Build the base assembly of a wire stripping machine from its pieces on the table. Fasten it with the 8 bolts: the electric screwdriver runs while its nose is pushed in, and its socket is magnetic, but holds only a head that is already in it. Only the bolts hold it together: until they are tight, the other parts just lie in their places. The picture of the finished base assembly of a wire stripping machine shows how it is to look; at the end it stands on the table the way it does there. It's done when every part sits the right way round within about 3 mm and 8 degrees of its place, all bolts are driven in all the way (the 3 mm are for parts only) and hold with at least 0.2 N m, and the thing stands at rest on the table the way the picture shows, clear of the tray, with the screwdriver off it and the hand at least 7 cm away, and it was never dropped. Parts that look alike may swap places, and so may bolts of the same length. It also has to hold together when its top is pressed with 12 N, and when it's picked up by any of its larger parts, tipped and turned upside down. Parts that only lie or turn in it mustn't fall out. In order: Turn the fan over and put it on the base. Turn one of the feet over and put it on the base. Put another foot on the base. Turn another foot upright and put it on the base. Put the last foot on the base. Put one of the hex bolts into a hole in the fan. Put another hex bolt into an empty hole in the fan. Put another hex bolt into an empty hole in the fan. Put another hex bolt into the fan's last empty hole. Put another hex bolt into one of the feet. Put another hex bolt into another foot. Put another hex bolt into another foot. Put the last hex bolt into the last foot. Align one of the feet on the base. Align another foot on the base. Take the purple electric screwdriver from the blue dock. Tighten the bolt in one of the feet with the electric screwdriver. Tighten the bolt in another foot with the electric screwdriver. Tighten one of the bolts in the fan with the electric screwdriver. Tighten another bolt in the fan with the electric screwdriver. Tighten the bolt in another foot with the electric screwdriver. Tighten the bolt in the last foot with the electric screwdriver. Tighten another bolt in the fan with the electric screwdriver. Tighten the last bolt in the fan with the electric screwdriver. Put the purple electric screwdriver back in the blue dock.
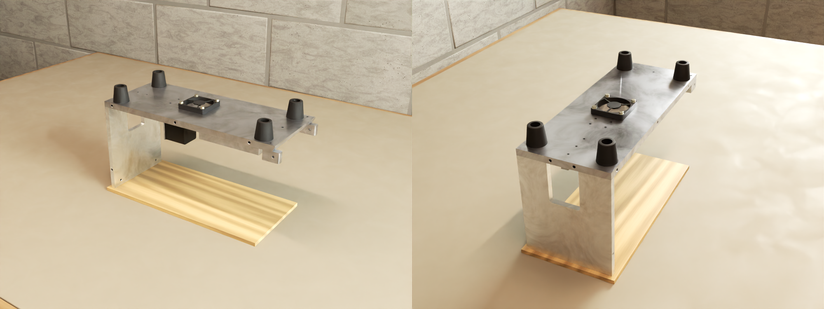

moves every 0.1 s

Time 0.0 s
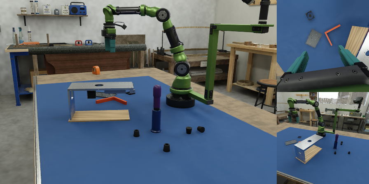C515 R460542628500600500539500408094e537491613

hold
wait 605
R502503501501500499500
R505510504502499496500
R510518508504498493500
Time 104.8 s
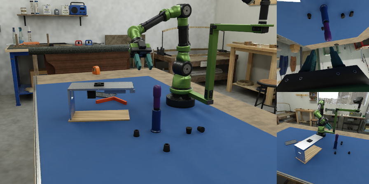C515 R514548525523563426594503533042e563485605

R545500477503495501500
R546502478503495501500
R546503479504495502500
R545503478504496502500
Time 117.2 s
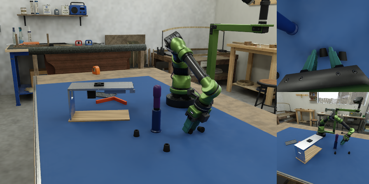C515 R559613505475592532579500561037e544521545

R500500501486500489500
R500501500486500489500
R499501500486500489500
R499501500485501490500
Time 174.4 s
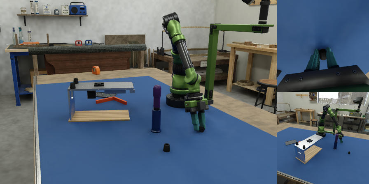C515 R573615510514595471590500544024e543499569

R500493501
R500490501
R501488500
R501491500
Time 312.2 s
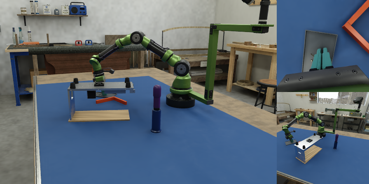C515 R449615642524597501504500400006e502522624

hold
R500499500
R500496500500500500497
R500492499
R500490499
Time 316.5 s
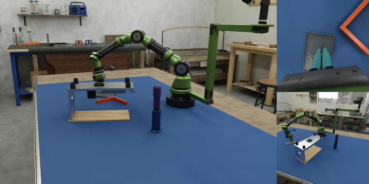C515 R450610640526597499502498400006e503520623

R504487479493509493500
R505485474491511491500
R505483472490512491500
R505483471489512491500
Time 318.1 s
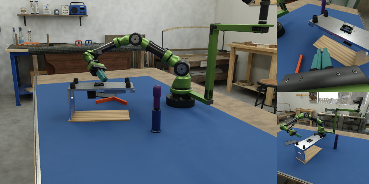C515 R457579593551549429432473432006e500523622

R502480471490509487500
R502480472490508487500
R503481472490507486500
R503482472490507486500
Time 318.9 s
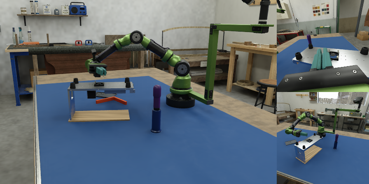C515 R459563567544504410411491456006e500521615

R500500479494504490500
R501504485495503493500
R501509493
R500509498499501499500
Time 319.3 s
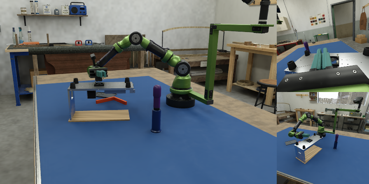C515 R459564559538491408408500462006e499522611

hold
R500501500
hold
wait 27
R500501500
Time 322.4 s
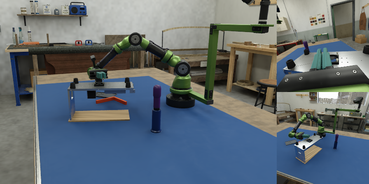C515 R459565559538490408408500462006e499523611

R500504500
R500506500
R499504500
hold
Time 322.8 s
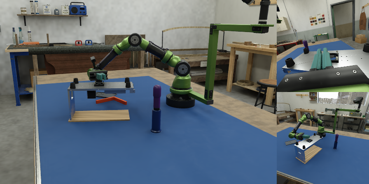C515 R459567559538490408408500462006e498524611

R500500500
hold
hold
hold
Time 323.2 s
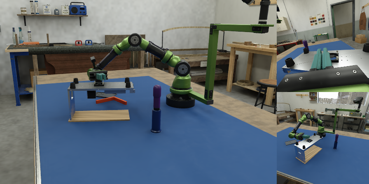C515 R459567559538490408408500462006e498524611

hold
hold
hold
hold
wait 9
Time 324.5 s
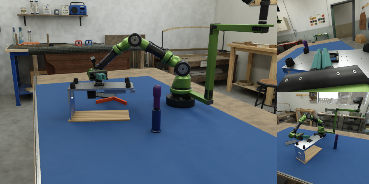C515 R459567559538490408408500462006e498524611

R500502500
R500505499500500501500
R501505499
R501503499500500500514
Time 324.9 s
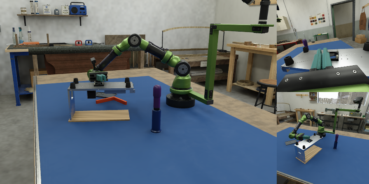C515 R459569559538491408408499462006e498525611

R500501500500500500508
hold
hold
hold
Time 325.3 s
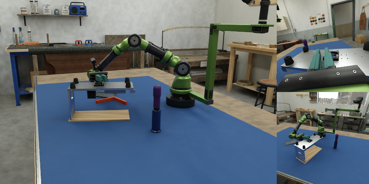C515 R459569559538491408408499462014e498525611

hold
hold
hold
hold
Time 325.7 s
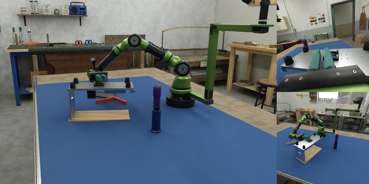C515 R459569559538491408408499462014e498525611

hold
hold
hold
hold
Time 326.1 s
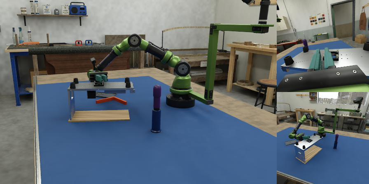C515 R459569559538491408408499462014e498525611

hold
hold
hold
hold
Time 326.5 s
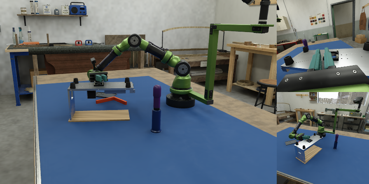C515 R459569559538491408408499462014e498525611

hold
hold
hold
hold
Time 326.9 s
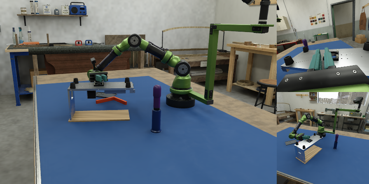C515 R459569559538491408408499462014e498525611

hold
hold
hold
hold
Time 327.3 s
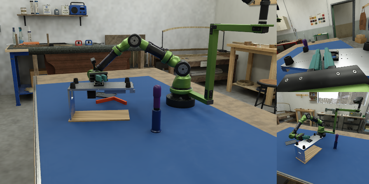C515 R459569559538491408408499462014e498525611

hold
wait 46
R500499500
R500494503501500500500
R498491509502502500500
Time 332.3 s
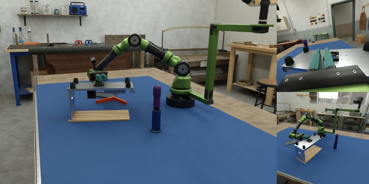C515 R459568559538491408408499462014e498524611

R494496522504505501500
R491502535506507502500
R489508542508508502500
R488513543509509502497
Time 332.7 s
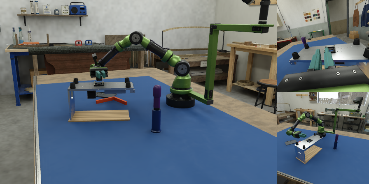C515 R455568573529500404404500471014e500521617

R489516543509510502507
R489518542508510502500
R490520543508509502500
R490521544508509502500
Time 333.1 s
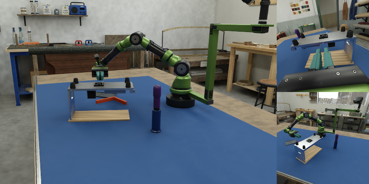C515 R450576592514513402401500485011e501523624

R490522545509510502500
R489523545509510502500e497513512
R486521546509509502500
R484519545508509502500
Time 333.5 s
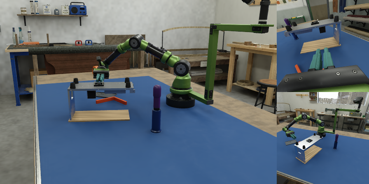C515 R444586612500527404400497500011e500529631

R486519545508510502500
R489520545509510502500
R489520546509510502500
R488521545509510502500
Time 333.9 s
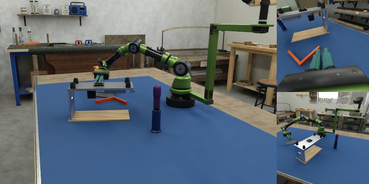C515 R439593630487537408401494512011e499537639

R490521542508509502500
R492520537507508502500
R494521528505507501500
R496520517503504501500
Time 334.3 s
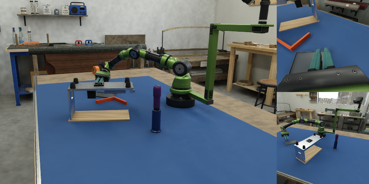C515 R435604648473547416404489524011e500546645

R498517507502502501500
R499512502
hold
R499501500
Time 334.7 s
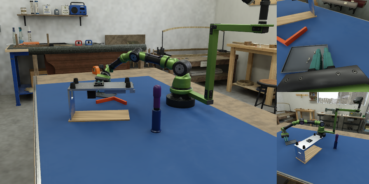C515 R434609650472548417404488526011e500550647

hold
R500500500
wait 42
R500502500
R501506501
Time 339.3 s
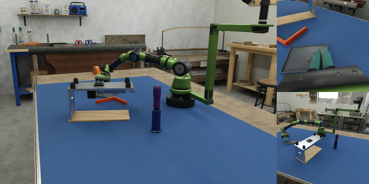C515 R434609650471548417404488526011e500550647

R501507501
R500506500
R500505500
R500503500500499500500
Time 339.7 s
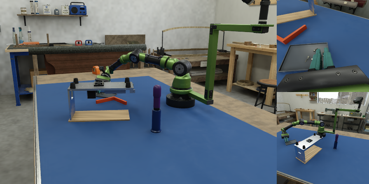C515 R434612651471548417404488526011e500552647

hold
hold
R500500500500500500495
hold
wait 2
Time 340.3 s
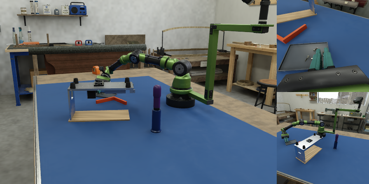C515 R434612651472548417404488525011e500553647

hold
hold
hold
R500498500
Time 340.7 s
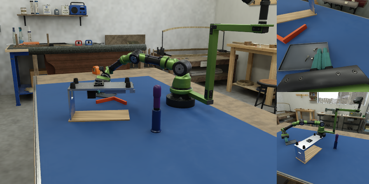C515 R434612651472548417404488525005e500553647

R500495501
R500491501
R500489501
R500492500
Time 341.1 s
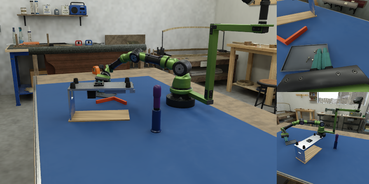C515 R434609651472548417404487525005e500550647

R500497500
hold
hold
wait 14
R501499498
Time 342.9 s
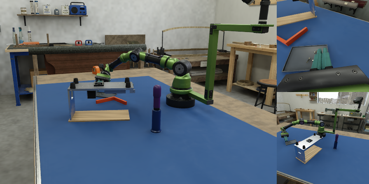C515 R434608651472548417404488525005e500550647

R504495492503498501500
R507491485506496502500e495473481
R512487476509493503500
R516484469512491504500
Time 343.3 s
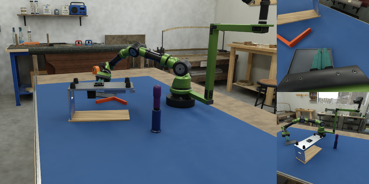C515 R437604644475554420403483518005e499538639

R518483465513490505500
R518483463513490505500
R517482462514489505500
R517481461514489505500
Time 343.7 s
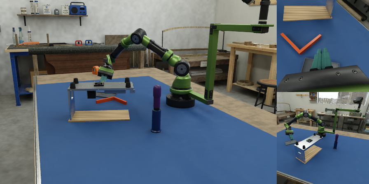C515 R445598631480566428404474502005e504518622

R517481464514489505500
R516481466514489505500
R516480466514490505500
R516478466514490505500e535472468
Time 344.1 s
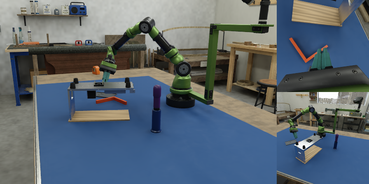C515 R453588613485580443408467478005e517502607

R516478465514489505500
R515479465513489505500
R515480465513490505500
R516480465514490505500
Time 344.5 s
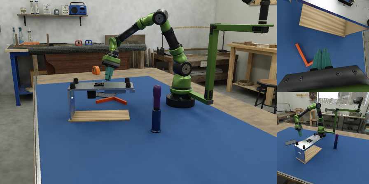C515 R460579598485590458417466457005e534492598

R516480465514490505500
R516480465514490505500
R515480464513490505500
R514481465513490505500
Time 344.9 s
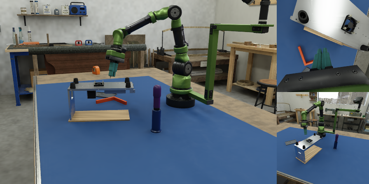C515 R468570582482595475428470437005e551487599

R516483467514490505500
R518485467514490505500
R519488466513490505500
R521491466513490505500
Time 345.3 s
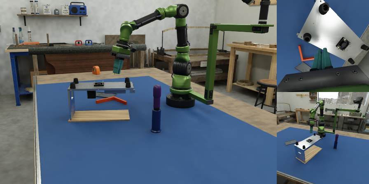C515 R476563567476597492441479422005e558485602

R523494466514490505500
R525496467514490505500
R525499468513491505500
R523502470511492505500
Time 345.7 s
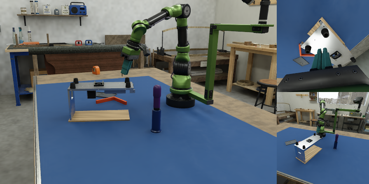C515 R487561552468594508455492411005e559485599

R519505476509493504500
R514507482507494502500
R507509490504497501500
R502509496
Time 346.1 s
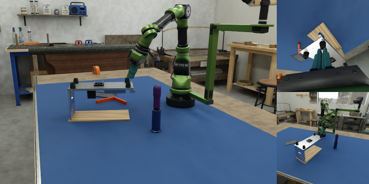C515 R493563544463592515463500407005e559486594

R500505500
hold
hold
R500500500
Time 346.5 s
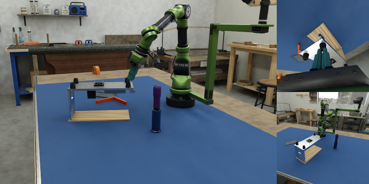C515 R494565544463591515463500407005e559486594

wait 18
R500504499499500499500
R501509499498500498500
R500509500
R500507500
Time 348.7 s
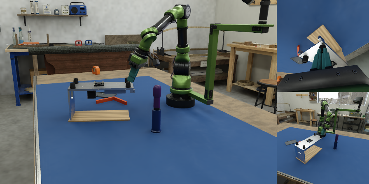C515 R494568544464592514463499407005e558486593

hold
R500501500
hold
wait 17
R501500500500499502500
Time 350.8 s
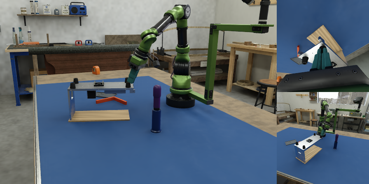C515 R494569544464592514463499407005e558486593

hold
hold
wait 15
R500500500500500500510
hold
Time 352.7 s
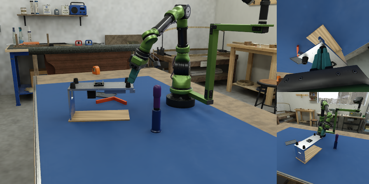C515 R494569544463592513463499407005e559486593

hold
hold
hold
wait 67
R500499500
